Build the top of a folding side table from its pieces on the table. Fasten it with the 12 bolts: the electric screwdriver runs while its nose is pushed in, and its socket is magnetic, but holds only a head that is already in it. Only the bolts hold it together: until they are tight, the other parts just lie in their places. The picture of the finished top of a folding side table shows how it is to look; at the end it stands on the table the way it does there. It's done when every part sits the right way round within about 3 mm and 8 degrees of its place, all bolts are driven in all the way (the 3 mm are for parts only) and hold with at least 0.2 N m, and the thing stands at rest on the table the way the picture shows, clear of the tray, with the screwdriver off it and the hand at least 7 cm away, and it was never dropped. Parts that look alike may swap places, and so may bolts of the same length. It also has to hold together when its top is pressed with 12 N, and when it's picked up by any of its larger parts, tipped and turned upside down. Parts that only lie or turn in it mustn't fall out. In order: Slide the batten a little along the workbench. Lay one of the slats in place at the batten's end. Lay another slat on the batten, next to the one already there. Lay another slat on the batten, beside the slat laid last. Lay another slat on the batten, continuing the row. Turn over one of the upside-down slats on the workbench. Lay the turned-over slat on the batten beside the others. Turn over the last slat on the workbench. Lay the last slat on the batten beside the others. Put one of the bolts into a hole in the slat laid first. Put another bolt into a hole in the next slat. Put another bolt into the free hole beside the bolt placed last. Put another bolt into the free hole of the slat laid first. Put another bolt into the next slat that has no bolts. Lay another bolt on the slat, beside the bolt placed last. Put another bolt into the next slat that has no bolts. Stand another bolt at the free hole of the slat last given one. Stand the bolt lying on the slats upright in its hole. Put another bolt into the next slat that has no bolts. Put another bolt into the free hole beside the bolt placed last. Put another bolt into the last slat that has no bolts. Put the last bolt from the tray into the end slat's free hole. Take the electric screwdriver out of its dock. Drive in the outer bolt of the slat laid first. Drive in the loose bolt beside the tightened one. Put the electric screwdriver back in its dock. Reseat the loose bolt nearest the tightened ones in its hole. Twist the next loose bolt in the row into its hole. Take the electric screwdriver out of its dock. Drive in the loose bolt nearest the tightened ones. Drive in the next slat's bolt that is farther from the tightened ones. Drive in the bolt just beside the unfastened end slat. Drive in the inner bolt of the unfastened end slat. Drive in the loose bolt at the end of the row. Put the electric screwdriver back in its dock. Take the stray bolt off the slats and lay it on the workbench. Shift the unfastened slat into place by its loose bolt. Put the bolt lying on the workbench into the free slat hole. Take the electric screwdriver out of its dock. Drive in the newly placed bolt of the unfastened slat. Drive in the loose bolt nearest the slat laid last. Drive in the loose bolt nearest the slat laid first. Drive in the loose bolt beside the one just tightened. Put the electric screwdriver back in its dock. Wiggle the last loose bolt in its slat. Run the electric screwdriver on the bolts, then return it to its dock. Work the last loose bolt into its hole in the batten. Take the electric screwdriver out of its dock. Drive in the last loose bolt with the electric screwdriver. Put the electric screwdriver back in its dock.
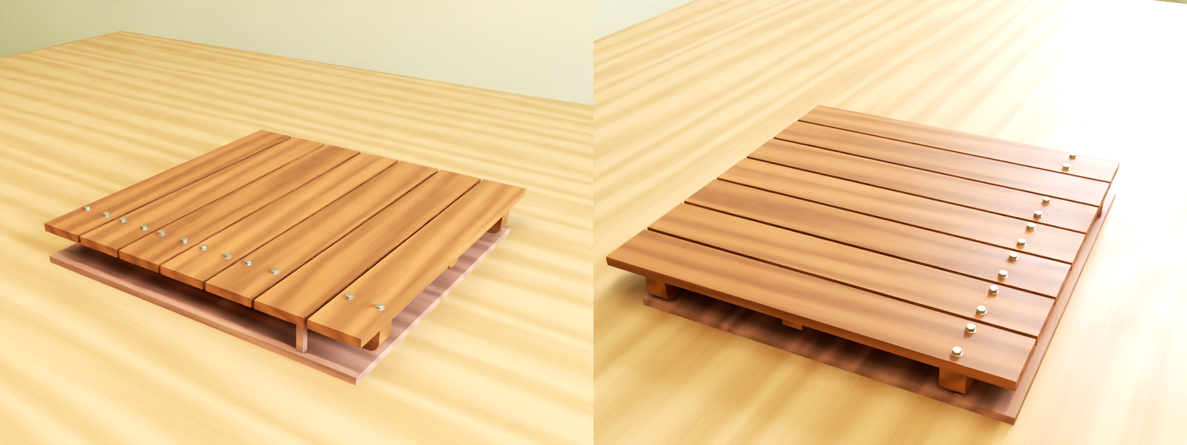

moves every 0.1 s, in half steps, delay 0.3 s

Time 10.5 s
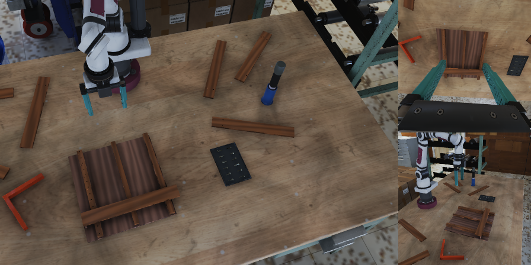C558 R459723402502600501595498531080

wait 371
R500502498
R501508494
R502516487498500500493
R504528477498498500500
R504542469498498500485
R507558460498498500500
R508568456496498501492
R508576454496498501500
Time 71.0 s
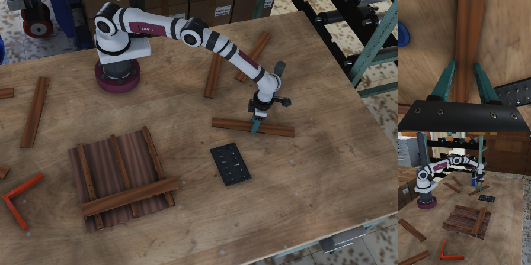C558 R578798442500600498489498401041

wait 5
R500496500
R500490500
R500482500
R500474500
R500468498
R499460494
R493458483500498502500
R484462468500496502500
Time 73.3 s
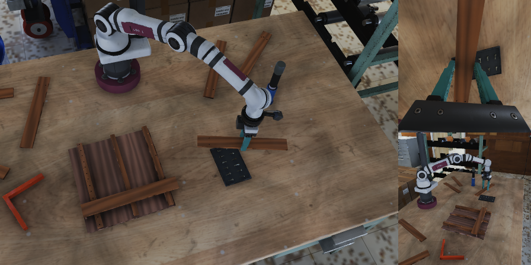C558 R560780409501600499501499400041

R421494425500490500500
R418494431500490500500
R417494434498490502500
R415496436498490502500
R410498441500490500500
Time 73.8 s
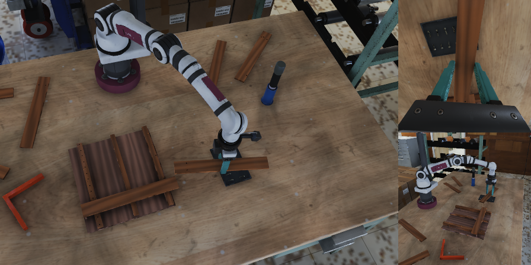C558 R540778388501600499511499401041

R406500444498490500500
R403500446498490502500
R402500451500490502500
R403502457500490502500
R401504459498490502500
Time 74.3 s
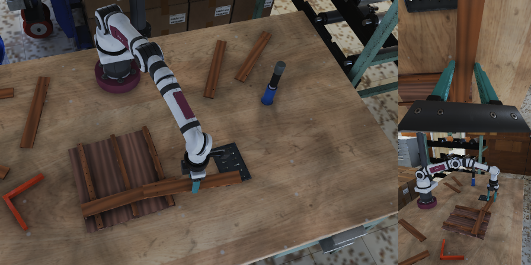C558 R516778371502600498521498402041

R404506465498490502500
R411510471500490500500
R425518479500492500500
R440526484
R459528489498498502500
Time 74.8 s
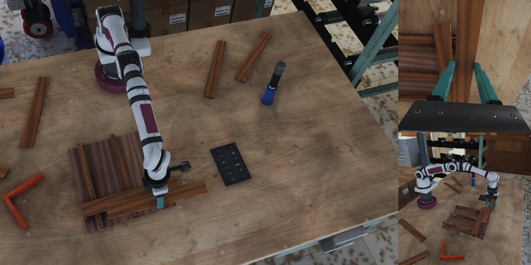C558 R489779359502600499530498405041

R479528496
R489524498500498502500
R498518498
R500510500
hold
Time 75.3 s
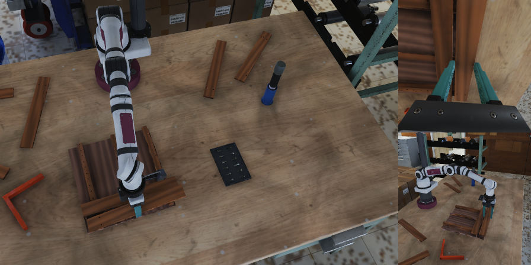C558 R477786356501600498534498406041

hold
hold
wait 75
R498502502497500505500
R499504506495500507500
R497506509496500509493
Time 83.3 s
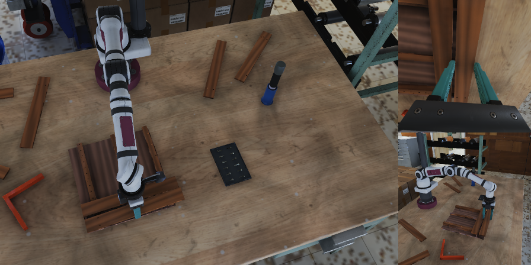C558 R477787356501600499534498406041

R497508507497500509500
R500498500500500498500
R501494496501500496500
R502498498
hold
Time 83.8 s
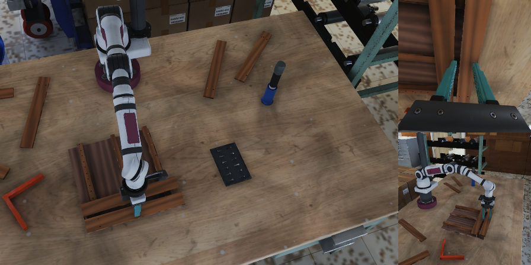C558 R477789357495600496534497406034

R500500500500500500493
R500500500500500500493
R500500500500500500493
R500500500500500500493
R500500500500500500493
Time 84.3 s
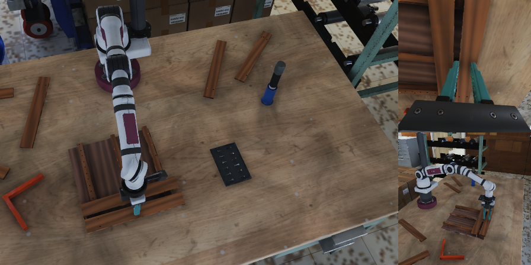C558 R477788357497600496534497406020

R500500500500500500495
R500500500500500500497
R500500500500500500497
hold
hold
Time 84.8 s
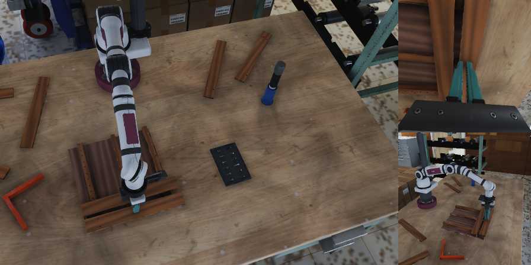C558 R477788357497600496534497406003

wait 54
R500500500500500500540
R500500500500500500540
R500500500500500500540
R500500500500500500540
R500500500500500500538
hold
hold
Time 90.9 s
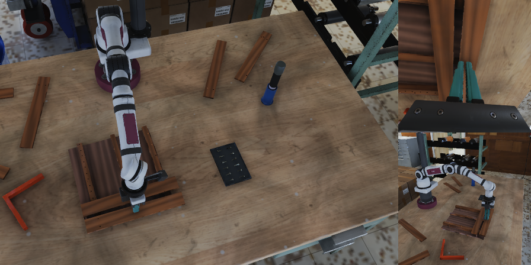C558 R477788357497600496534497406019

hold
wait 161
R500500500500500500486
R500500498
R499500496502500498465
R499500494501500496500
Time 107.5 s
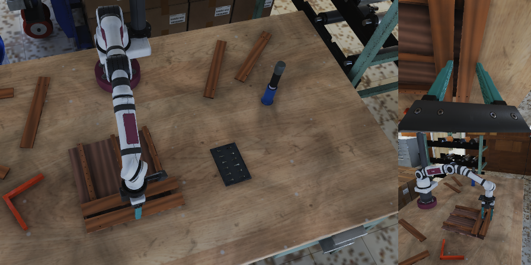C558 R477788357497600496534497406050

R498500490501500494484
R498500490503500495500
R499500494
R499500496500500498500
hold
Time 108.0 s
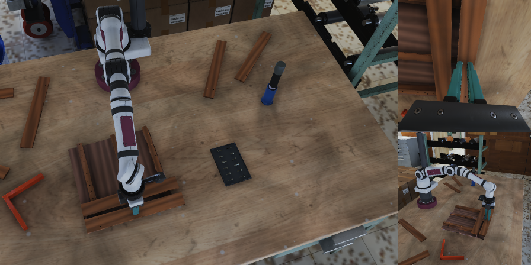C558 R477788355500600498534498406010

hold
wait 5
R500502500
R500506500
R500508502
R500508502
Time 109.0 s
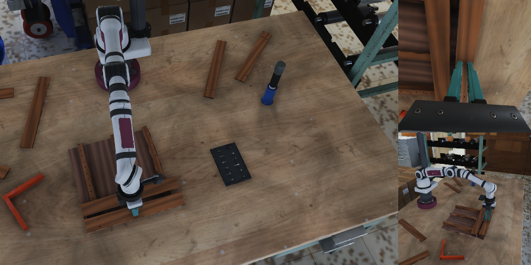C558 R477788354501600498534498406010

R500506500
R500504500
R500504500
R498502502
R499504504
